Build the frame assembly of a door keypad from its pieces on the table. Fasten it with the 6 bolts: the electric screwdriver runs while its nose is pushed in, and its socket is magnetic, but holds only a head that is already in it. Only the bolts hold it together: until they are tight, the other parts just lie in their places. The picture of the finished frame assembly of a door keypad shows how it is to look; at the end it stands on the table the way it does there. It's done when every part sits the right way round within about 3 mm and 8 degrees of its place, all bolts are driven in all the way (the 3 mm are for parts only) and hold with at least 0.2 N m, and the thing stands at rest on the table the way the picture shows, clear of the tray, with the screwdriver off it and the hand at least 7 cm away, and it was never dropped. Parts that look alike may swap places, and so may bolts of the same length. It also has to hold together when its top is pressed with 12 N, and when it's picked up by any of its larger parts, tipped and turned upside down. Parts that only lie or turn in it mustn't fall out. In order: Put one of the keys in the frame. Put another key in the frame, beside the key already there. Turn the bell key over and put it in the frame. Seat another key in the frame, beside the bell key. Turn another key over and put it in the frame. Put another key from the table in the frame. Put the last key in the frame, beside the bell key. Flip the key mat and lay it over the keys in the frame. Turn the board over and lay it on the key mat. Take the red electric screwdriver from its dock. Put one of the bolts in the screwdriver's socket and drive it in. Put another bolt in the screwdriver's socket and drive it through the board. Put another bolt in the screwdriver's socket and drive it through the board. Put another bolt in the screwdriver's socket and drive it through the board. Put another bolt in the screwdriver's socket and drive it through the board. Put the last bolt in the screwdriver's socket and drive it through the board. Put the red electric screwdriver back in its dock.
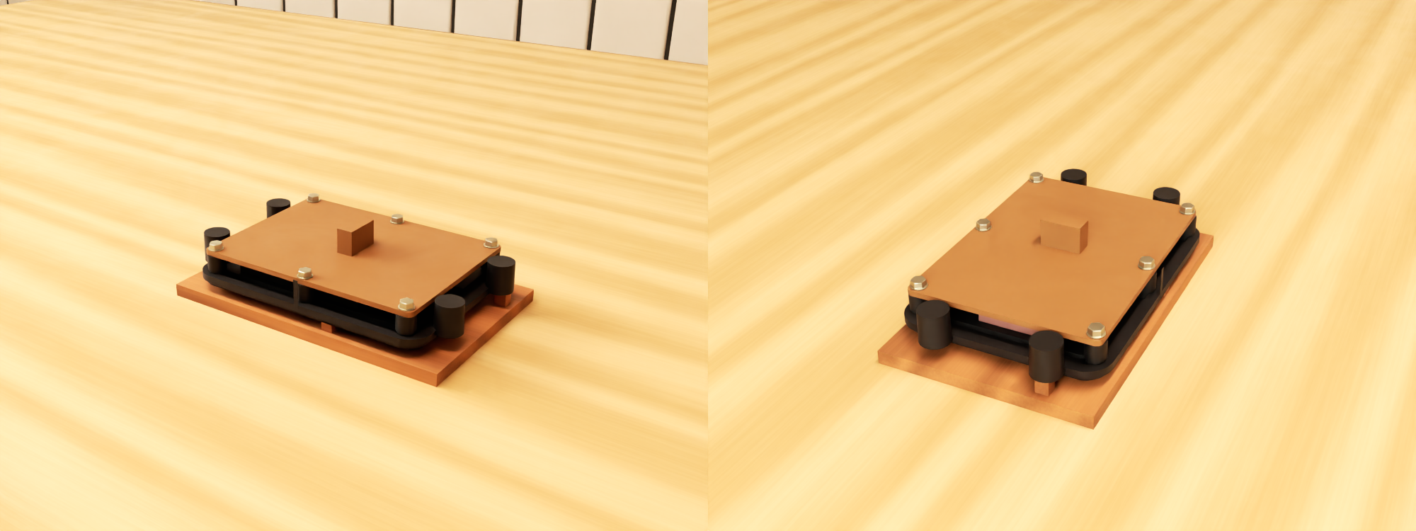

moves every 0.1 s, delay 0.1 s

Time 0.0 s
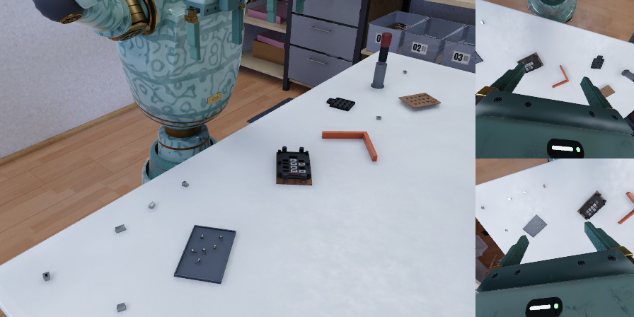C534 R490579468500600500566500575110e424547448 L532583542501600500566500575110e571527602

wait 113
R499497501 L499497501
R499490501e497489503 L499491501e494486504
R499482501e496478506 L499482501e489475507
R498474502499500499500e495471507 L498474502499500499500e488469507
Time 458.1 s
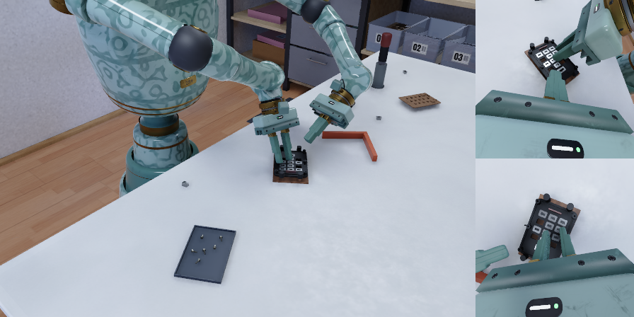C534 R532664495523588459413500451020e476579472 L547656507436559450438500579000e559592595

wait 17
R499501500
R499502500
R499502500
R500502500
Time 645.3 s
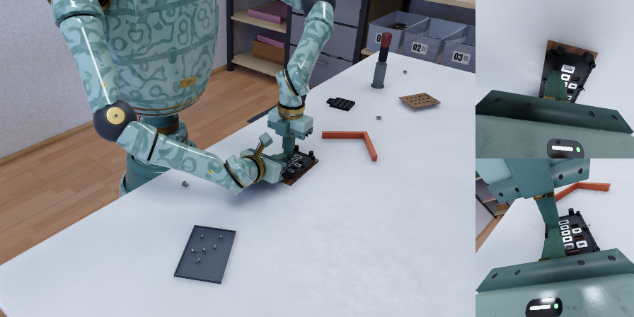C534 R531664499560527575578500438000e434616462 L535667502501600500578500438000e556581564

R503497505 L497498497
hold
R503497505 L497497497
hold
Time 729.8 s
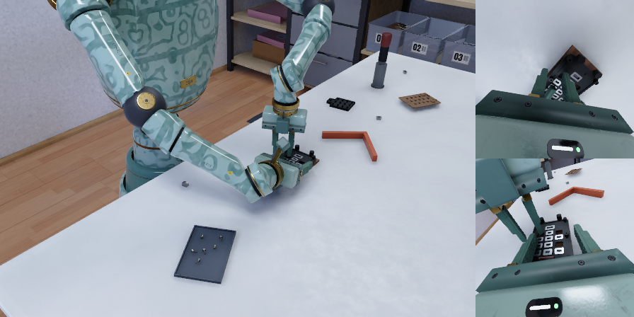C534 R539663494554526580583500444072e450610467 L531665505500600499597500477028e557584568

R500502501 L499502500
R499502500 L499502500
hold
hold
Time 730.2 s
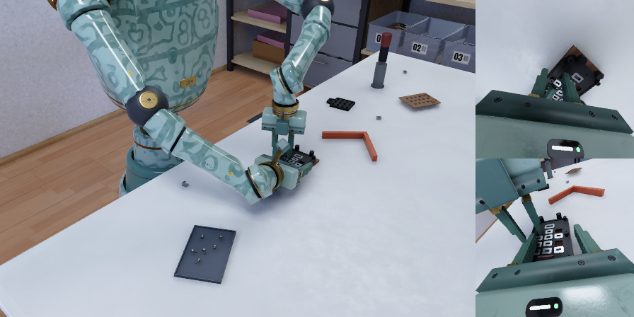C534 R539664494554525580583500444072e451610468 L531667505500600499597500477028e556585568

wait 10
L499500500
hold
hold
hold
hold
hold
R500500501 L499500499
R500501501
R500501501 L499500499
R500501501 L499500499
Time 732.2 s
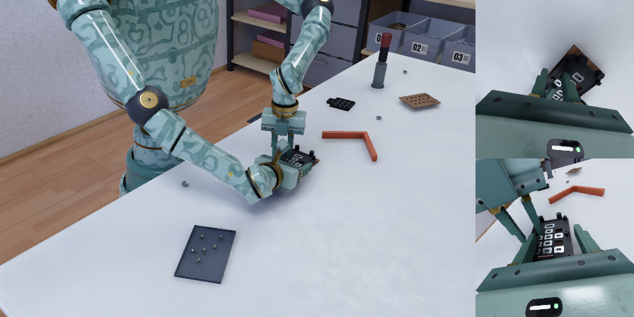C534 R539664494554525580583500444072e452610468 L531667504500600499597500477028e556585567

L499500499
R501501501 L499500499
R501501502
hold
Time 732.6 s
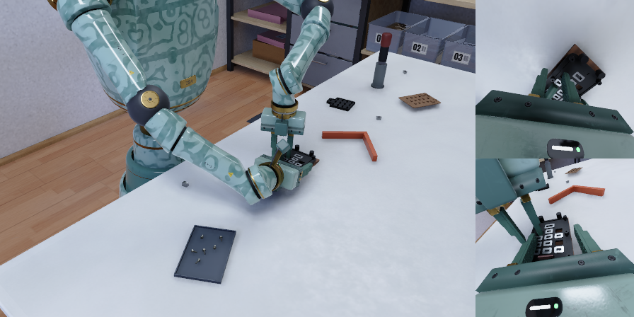C534 R539664494554525580583500444072e452610468 L530667504500600499597499478028e556585567

hold
L499499499
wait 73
R501500502 L499500499
R502500503
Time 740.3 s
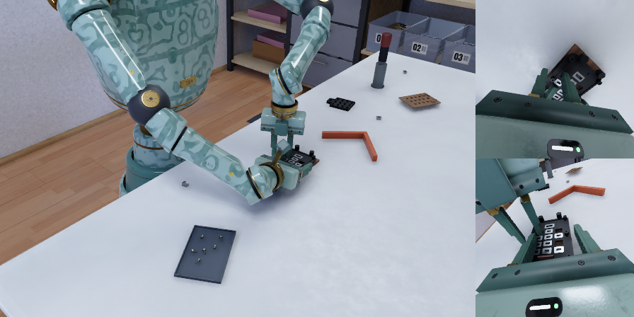C534 R539664494554525580583500444072e452610468 L530667504500600500597499478028e556585567

hold
hold
hold
R502500503
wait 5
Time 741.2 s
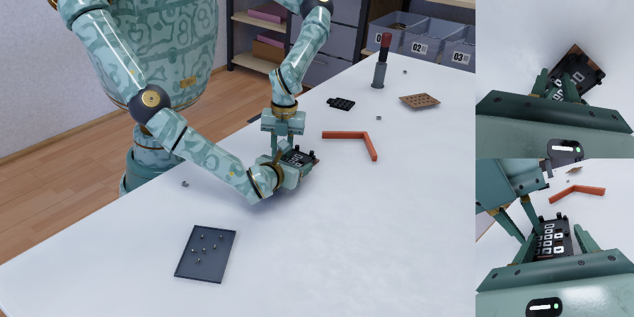C534 R539664494553526580583500445072e452610468 L530667504501600500598499478028e556585567

hold
hold
hold
hold
hold
hold
hold
hold
L498500498
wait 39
L498499498
hold
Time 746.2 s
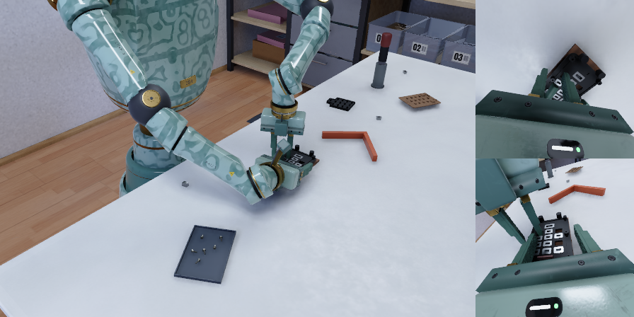C534 R539664494553526580583500445072e453610468 L530667504501600500598499478029e556585566

hold
hold
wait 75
R502499503
hold
